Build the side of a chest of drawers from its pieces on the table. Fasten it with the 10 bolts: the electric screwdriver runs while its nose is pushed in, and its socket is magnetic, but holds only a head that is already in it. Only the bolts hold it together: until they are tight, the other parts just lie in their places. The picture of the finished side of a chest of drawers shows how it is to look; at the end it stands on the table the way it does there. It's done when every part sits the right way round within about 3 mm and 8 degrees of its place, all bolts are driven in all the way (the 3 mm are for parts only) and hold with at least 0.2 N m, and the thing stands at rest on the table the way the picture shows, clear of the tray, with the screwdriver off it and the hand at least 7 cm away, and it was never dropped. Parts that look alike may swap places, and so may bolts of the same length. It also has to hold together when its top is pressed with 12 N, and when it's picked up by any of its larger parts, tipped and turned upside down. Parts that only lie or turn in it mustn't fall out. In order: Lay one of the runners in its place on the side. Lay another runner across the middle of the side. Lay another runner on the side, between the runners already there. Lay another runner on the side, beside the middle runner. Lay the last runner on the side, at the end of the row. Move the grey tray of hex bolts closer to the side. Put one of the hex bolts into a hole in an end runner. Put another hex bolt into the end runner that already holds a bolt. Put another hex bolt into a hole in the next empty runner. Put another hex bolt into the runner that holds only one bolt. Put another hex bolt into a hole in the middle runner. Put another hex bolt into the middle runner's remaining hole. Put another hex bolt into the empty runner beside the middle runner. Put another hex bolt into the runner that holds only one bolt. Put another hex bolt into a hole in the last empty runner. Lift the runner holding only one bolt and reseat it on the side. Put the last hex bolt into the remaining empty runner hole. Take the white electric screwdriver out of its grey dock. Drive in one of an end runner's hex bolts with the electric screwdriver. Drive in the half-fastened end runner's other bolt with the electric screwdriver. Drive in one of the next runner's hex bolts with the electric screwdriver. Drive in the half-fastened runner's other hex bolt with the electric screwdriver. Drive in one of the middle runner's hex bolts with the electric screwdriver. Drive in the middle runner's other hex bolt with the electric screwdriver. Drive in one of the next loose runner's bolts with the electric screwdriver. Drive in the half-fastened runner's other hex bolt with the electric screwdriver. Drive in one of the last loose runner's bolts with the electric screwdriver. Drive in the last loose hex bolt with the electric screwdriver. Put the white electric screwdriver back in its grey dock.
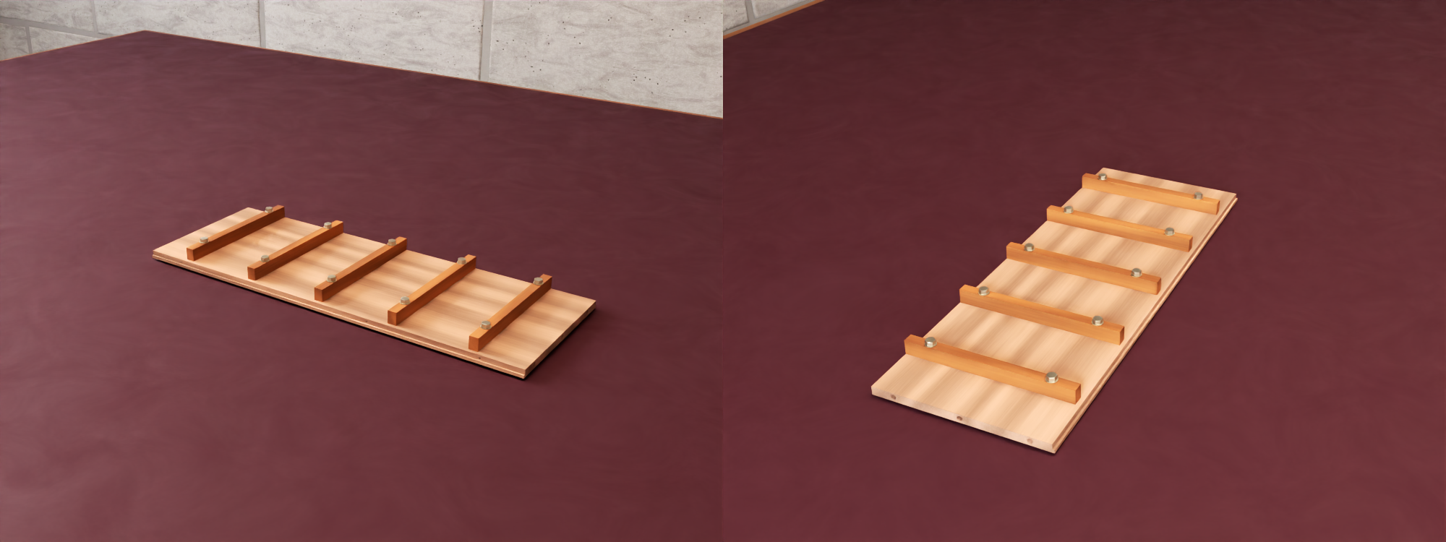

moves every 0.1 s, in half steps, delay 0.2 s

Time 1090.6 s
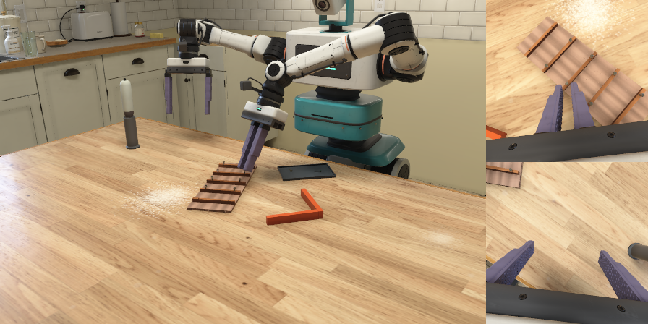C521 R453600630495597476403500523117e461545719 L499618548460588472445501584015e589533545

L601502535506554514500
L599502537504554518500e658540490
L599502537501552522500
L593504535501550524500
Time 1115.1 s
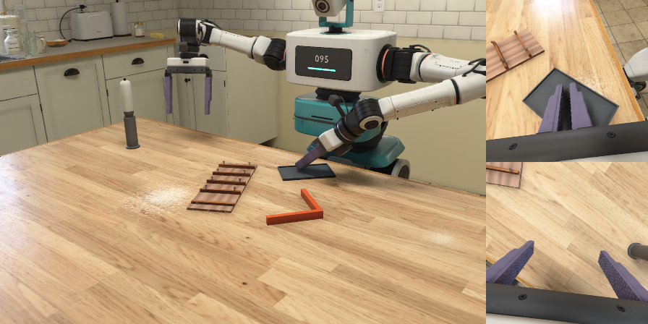C521 R453600630495597476403500523117e461545719 L536626571444567549565500576011e647560536

L500502500
L500502500500500500495
hold
hold
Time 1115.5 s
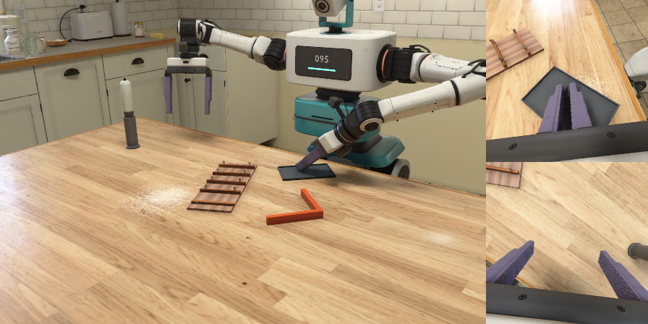C521 R453600630495597476403500523117e461545719 L536627571444567549565500576011e647560536

hold
hold
L500500500500500500497
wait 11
L500494500
L500488500
L498482498498500500500
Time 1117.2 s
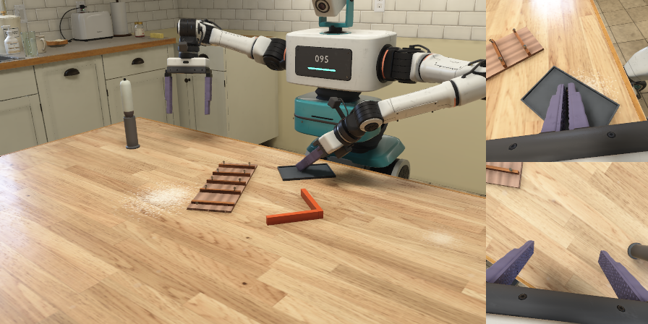C521 R453600630495597476403500523117e461545719 L536627571444567549565500576006e647560536

L494480494494502500500
L486476484486504500500
L475474471476508499500
L463480459464512499500
